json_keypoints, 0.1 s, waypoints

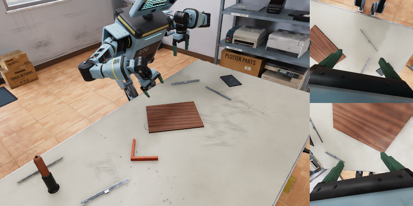R 461 -308 145, 1 44 -90, -13 -89 -43, 110. L 431 -18 276, 0 0 -100, 0 100 0, 110. Base. Camera 1254 -1104 851, -57 57 -59, 73 68 -5
{"right": {"points": [458.8, -359.9, 253.5, 468.9, -249.7, 173.6, 452.3, -365.7, 117.3]}, "left": {"points": [431.5, -18.0, 396.1, 431.3, 47.5, 276.3, 431.3, -82.5, 275.8]}, "base": [0.0, 0.0, 0.000]}

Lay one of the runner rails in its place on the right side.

{"right": {"points": [467.5, -342.5, 249.9, 473.9, -234.5, 166.7, 459.6, -352.5, 114.0]}, "left": {"points": [431.5, -17.8, 396.1, 431.3, 47.6, 276.3, 431.2, -82.4, 275.8]}}
